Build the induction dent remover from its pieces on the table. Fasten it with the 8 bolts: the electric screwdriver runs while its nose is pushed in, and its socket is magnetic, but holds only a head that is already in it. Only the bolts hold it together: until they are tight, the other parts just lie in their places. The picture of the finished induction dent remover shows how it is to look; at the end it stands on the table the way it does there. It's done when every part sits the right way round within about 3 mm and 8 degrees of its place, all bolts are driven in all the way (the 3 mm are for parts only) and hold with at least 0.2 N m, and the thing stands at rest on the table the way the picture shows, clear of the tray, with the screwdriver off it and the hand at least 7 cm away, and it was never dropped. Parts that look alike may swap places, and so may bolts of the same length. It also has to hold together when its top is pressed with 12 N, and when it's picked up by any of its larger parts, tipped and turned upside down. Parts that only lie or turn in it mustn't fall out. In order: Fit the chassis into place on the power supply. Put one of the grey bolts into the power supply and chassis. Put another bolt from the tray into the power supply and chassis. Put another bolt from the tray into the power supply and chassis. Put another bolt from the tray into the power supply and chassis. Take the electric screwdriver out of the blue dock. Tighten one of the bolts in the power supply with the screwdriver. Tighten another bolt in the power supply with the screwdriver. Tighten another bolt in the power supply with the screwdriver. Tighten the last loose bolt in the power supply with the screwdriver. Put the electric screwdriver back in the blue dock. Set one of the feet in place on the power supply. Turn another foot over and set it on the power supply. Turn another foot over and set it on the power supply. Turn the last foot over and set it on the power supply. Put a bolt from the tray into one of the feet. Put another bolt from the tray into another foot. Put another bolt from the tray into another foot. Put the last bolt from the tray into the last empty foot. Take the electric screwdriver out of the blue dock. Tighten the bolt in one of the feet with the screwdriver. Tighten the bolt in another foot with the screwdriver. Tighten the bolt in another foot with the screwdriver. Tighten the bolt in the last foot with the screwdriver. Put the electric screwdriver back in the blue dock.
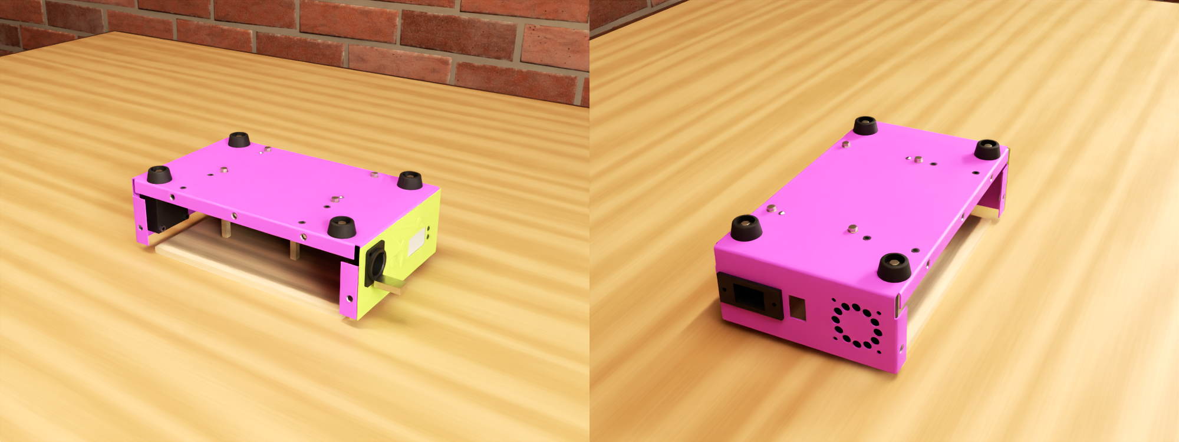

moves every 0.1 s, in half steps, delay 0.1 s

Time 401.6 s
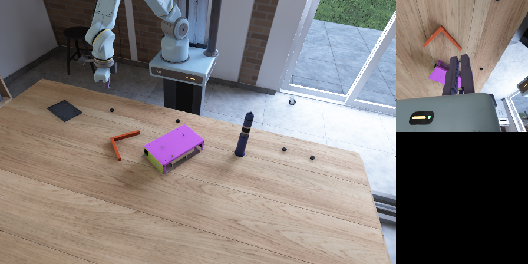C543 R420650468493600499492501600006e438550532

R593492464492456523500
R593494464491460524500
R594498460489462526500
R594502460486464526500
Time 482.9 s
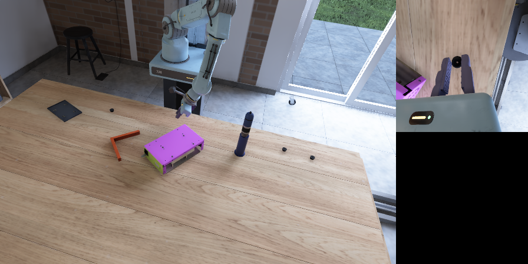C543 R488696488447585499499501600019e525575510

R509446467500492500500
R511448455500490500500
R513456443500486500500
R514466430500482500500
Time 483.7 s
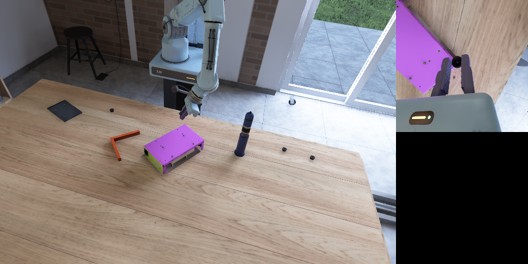C543 R493683464448585489479500598019e516568510

R508522469499492499500
R504524482499496499500
R500518492
R500510497500498500500
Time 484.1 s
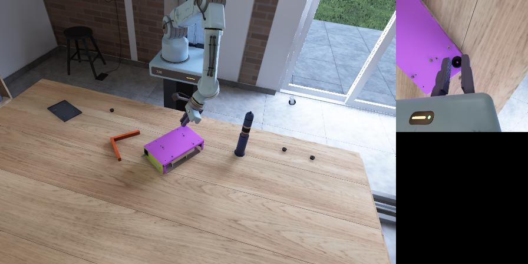C543 R494687460449585486475501597019e516572507

R500502500
hold
hold
hold
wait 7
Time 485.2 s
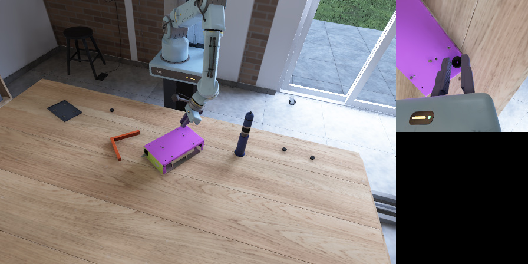C543 R494687460449585486474501597019e517573507

R500502500
R497506500
R497508500
R499508499
hold
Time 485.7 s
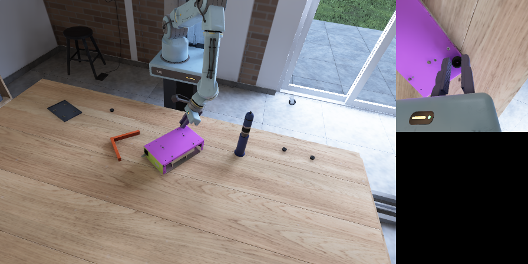C543 R494689460449585486474501597019e517574506

R500504500
R501504501
hold
R501502499
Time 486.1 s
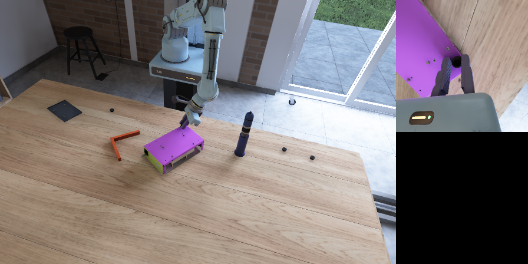C543 R494690460449585486474501597019e517574506

R500502500
R500504500
R500500500
hold
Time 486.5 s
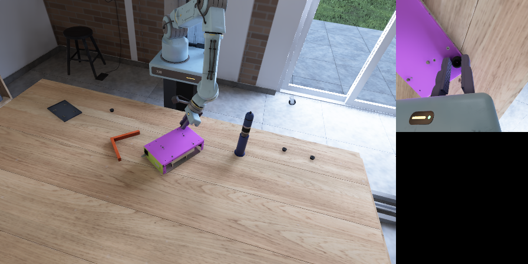C543 R494690460449585486474501597019e517575506

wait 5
R500500500500500500515
R500500500499500501503
R499498501499500501505
R500498503500500500500
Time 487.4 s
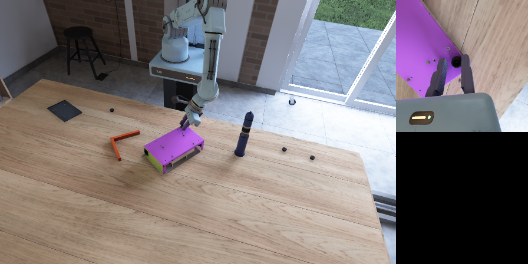C543 R494690460449585486474501597031e518575506

R500490503
R500480503
R500480500
R500490500
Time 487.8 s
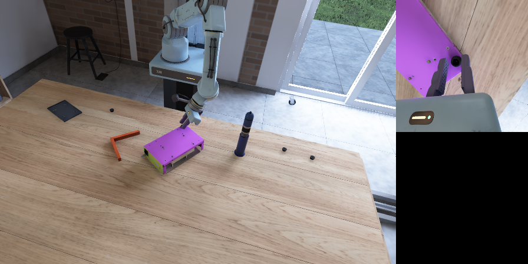C543 R494687460449585486474501597025e517572508

hold
hold
hold
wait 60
R496492501501502499500
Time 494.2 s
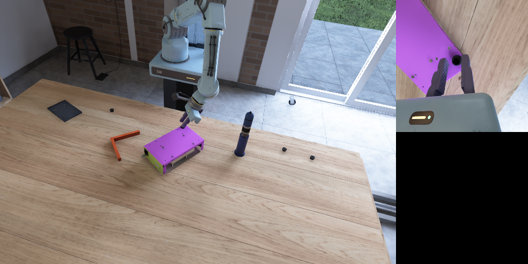C543 R494686460449585486474501597025e517572508

R487482504501506499500
R472478512501512496500
R459480519501518493500
R447486526500524492500
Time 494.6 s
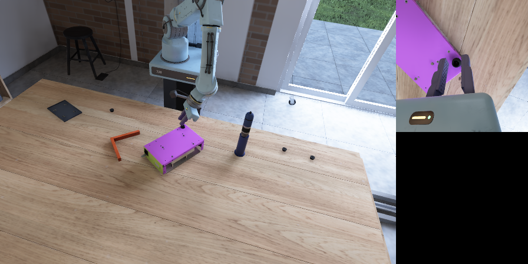C543 R490683462450586490481501598025e511567508

R437490531501528490500
R426492537501534487500
R417494537500538486505
R414498540500538486500
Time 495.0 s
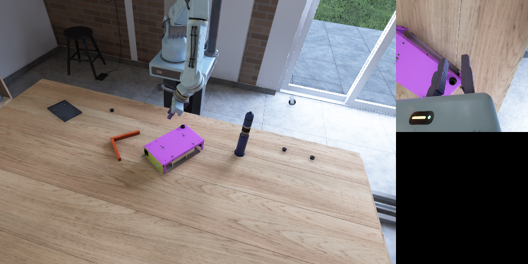C543 R475681469456590501504501600025e497562508

R414502540498538484500
R414504540497538486497
R413504538496540487500
R413508538494540486500
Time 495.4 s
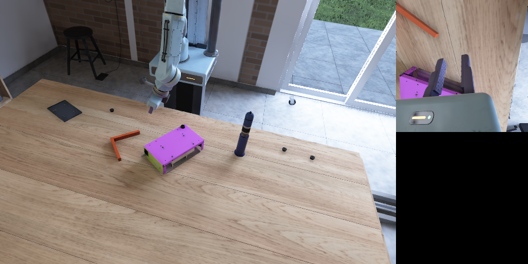C543 R459681477466594509529501596027e483560508

R414512537494538486500
R412514537493538487500
R413516535491538489500
R419518535491538489500
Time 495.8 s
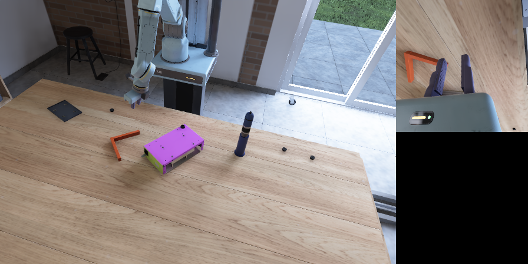C543 R437684486481597513559501581027e458560511

R420520534491538489500
R428522528491532492500
R438526527491528494500
R448528522491524494500
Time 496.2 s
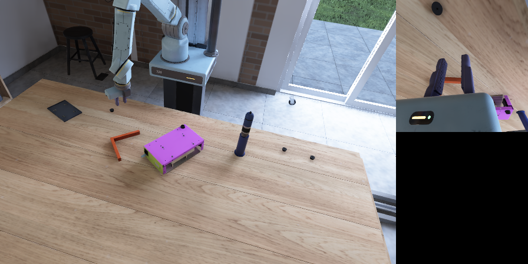C543 R421688493491599510578501563027e440563515

R454528519493520496500
R465530513494516497500
R475532509497512497500
R486528506499506499500
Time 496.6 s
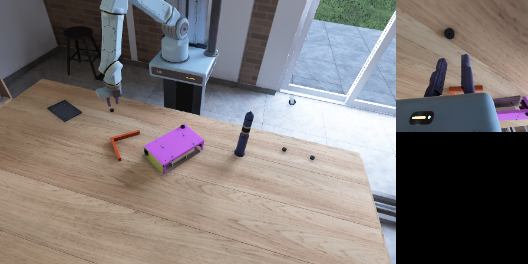C543 R412695496495600506586501551027e429568517

R494520503
R499512501
hold
hold
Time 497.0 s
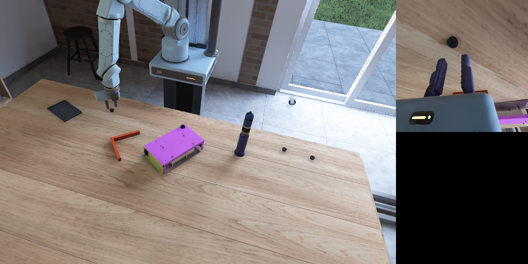C543 R410699497496600506587501550027e428571516

hold
hold
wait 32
R499502501497502497500
R494506509489502495500
